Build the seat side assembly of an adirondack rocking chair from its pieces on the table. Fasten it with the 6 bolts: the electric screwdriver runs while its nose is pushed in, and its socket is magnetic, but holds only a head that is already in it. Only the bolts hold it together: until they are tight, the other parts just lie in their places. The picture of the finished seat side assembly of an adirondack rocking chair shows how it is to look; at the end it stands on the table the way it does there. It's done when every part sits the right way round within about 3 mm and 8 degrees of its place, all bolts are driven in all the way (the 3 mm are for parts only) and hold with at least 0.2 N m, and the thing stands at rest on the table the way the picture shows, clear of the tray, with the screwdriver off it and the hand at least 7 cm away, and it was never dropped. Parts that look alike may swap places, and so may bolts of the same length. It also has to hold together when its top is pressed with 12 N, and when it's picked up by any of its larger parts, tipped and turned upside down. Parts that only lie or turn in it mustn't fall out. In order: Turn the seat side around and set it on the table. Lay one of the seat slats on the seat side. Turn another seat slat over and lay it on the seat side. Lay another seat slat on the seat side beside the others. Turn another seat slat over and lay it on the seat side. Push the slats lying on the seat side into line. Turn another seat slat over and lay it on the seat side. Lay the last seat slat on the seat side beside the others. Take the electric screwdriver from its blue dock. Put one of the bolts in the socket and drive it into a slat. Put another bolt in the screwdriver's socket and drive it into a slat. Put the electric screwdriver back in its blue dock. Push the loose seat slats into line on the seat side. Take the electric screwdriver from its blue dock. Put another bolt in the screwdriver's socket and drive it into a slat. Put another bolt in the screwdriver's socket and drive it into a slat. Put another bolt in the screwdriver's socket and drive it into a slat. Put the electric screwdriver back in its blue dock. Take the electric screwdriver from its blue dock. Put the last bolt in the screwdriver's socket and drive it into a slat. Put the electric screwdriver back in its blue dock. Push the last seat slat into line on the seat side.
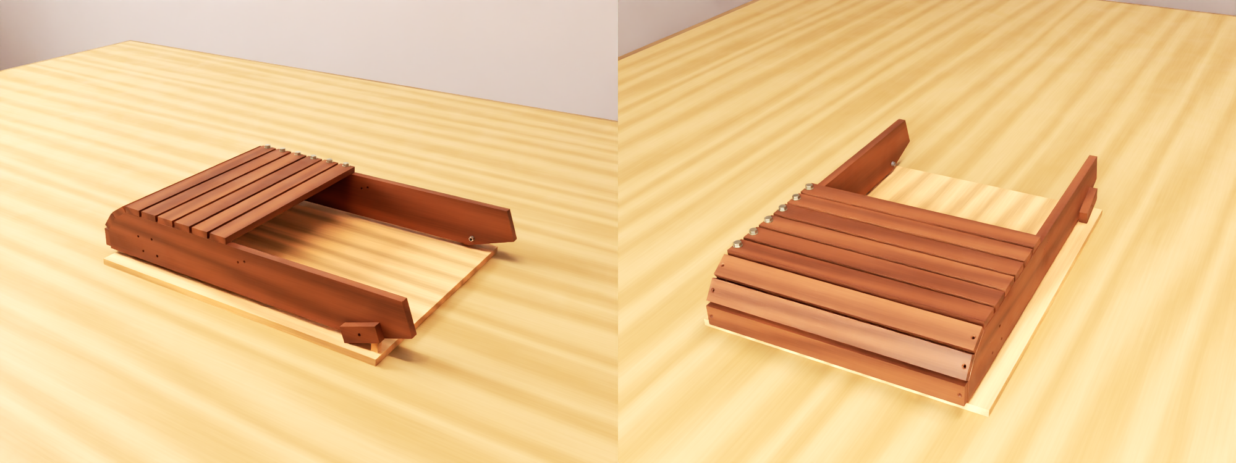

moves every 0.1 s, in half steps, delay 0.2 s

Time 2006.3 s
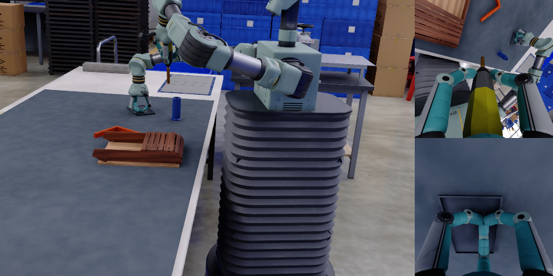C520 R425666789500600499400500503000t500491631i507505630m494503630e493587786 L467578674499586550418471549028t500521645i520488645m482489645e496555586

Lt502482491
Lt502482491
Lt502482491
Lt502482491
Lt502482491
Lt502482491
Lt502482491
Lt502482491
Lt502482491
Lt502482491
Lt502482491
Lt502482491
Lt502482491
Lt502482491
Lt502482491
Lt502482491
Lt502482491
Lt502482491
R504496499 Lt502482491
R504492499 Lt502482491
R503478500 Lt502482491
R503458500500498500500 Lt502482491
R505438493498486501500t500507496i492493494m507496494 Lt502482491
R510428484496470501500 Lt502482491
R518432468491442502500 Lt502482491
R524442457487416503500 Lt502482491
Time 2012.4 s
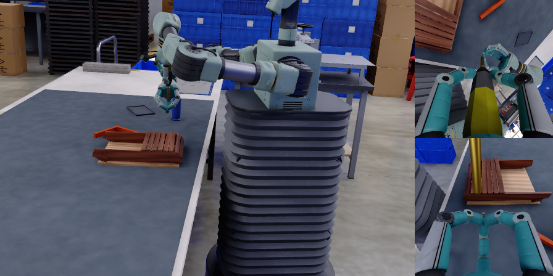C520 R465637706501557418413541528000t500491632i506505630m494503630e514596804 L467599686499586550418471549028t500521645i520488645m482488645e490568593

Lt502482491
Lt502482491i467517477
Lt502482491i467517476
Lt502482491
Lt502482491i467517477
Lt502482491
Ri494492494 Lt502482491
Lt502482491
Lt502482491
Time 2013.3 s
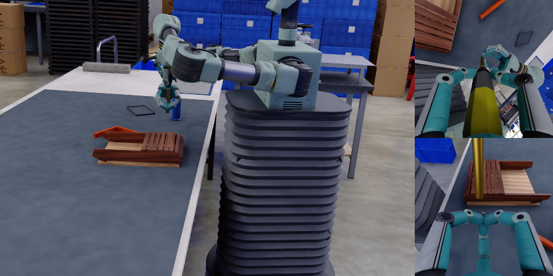C520 R465637706501557418413541527000t500491632i506505630m494503631e514596804 L466600686499586550418471549028t500521645i520488645m482488645e490568593

Lt502482491
Lt502482491
Lt502482491
Lt502482491
Lt502482491
Lt502482491
Lt502482491
Lt502482491
Lt502482491
Lt502482491
Ri494492495 Lt502482491
Lt502482491
Rt500508494 Lt502482491
Lt502482491
Lt502482491
Lt502482491
Lt502482491
Lt502482491
Lt502482491
Lt502482491
Lt502482491
Lt502482491
Lt502482491
Lt502482491
Lt502482491
Lt502482491
Lt502482491
Lt502482491
Lt502482491
Lt502482491
Lt502482491
Lt502482491
Lt502482491
Lt502482491
Ri495492495 Lt502482491
Lt502482491
Lt502482491
Lt502482491
Lt502482491
Lt502482491
Lt502482491
Lt502482491
Lt502482491
Lt502482491
Lt502482491
Lt502482491
Lt502482491
Lt502482491
L500500500500492497500t502482491
L498504504501482492500t502482491
L496512511500472484500t502482491
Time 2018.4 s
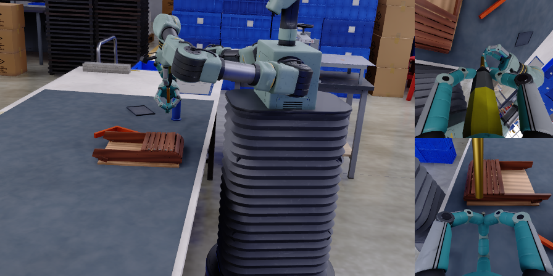C520 R465637706501557418413541527000t500491632i506505630m494503630e514596804 L466600686499586550417471548028t500521645i520488645m482488645e490568593

L494520515499464480500t502482491
L494522515499468483500t502482491
L494516512500478487500t502482491
L498510507t502482491
L501506502t502482491
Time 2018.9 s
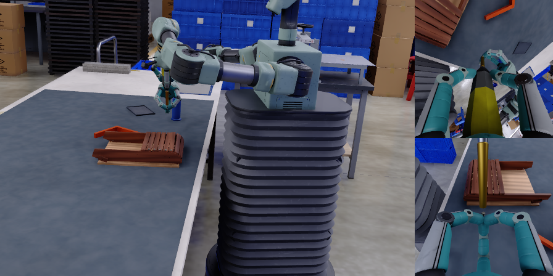C520 R465637706501557418413541527000t500491632i506505630m494503630e514596804 L465604689499587550407481531028t500521645i520488645m482488645e489571596

L504504499500514510500t502482491
L506500501500538523500t502482491
L506498501501562536500t502482491
L506496501500578544500t502482491
L506496501499586547500t502482491
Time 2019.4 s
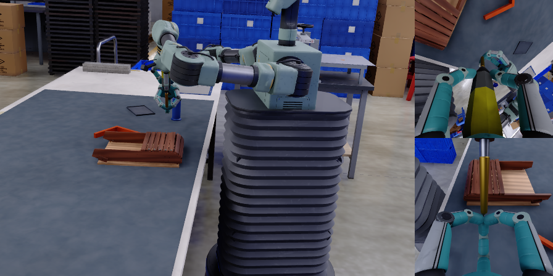C520 R465637706501557418413541527000t500491632i506505630m494503630e514596804 L465606690499586550414474543028t500521645i520488645m482488645e489571596

L504496499499588550500t502483491
L504496499499588550500t502483491
L504496499500588551500t502483491
L504498499501580546500t502482491i467518476
L504500499500568538500t502482491
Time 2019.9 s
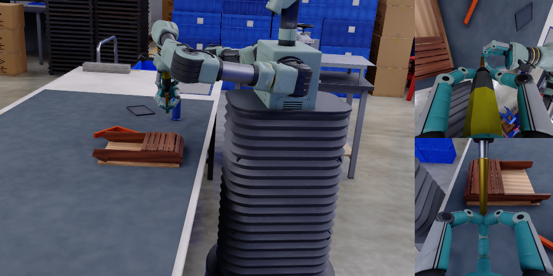C520 R465637706501557418413541527000t500491632i506505630m494503630e514596804 L465606690500587550464453581028t500521645i520488645m482488645e489569596

Ri495491496 L504502502500544523500t502482491m526509485
L503506503499516508500t502482491
L502508506500494497500t502482491
L501510507501482492500t502482491
L502510506501480489500t502482491
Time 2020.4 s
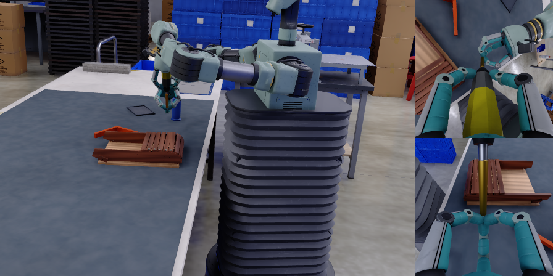C520 R465637706501557418413541527000t500491632i506505631m494503631e514596804 L465607691501587550495450587027t500520645i520488645m482488645e489569597

L502510506501482492500t502483491
Ri495491495m508496494 L502508506501488494500t502483491
Rm508496494 L504508505500492497500t502483491
Rt500503498i498494497m505498497 L504502502500494497500t502483491
Rt500502499m504499498 L504498499499492496500t502482491
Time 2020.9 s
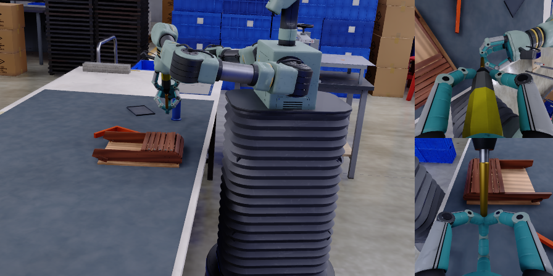C520 R465638707501557418413541528000t500492631i506504631m493504631e514596804 L465608692501586550484450585027t500520645i520487645m482488645e488570597

Rt500501499i499496498m503499498 L503492497t502482491i467519475m527509485
Ri498499498 L503488495500494497500t502482491i467519476
Rt500502499i497498498m505497498 L502484493t502482491i467519475
L502482490t502482491i467518476
L503480487t502482491
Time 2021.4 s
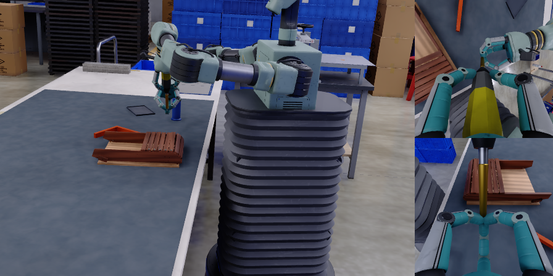C520 R465637706501557418413541528000t500492632i506504631m492505632e514596804 L465607691501587550480451585027t500520645i520487645m482488645e489570597

L503478487t502483491m527508485
Rt500503498i496499497 L504476486t502483491
L504474486t502483491
L504474486t502483491
Rt500503498m505497496 L504474486t502483491i467519476
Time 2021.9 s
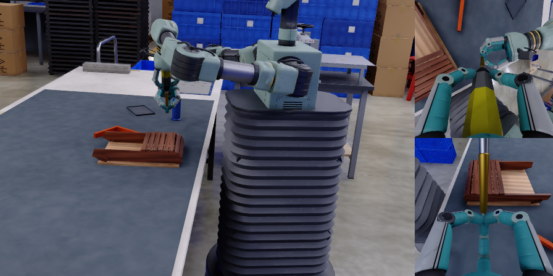C520 R465637706501557418413541527000t500492632i506503631m493504632e514596804 L465604689501586550480451585028t500520645i520487645m482488645e489568595

Rt500503498i495498497m505497496 L504478489t502483491
Rt500504498m506496496 L503496497t502482491
Ri494497496m507496495 Lt502482491
Rt500505497i493497495 L503506503t502482491
Rt500505497i492496495m508495494 Lt502483491i467518476
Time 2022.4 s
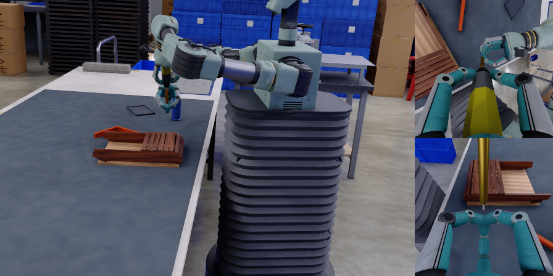C520 R465637706501557418413541527000t500493631i506503631m494504632e514596804 L465602688501586550480451585027t500520645i520487645m482488645e490566594

Rt500506496i492496494m509495493 Lt502483491
Ri491496494m510494493 Lt502483491
Rt500507496i490495493m510494492 Lt502483491
Lt502483491
Rm510494492 Lt502483491
Rt500507495 Lt502483491
Lt502483491
Lt502483491
Lt502483491
Lt502483491
Lt502483491
Lt502483491
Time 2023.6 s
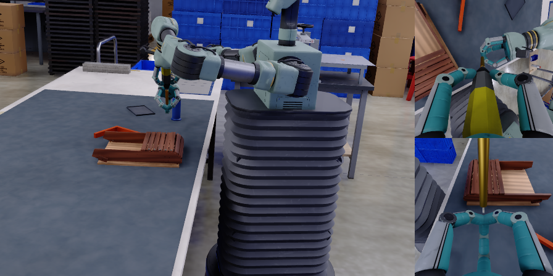C520 R465637706501557418413541527000t500494632i506502632m494504632e514596804 L465602688501586550480451585028t500520645i520487645m482488645e490567595

Lt502483491
Lt502483491
Lt502483491
Lt502483491
Lt502483491
Lt502483491
Lt502483491
Lt502483491i467519475
Lt502483491
Lt502483491i467519476
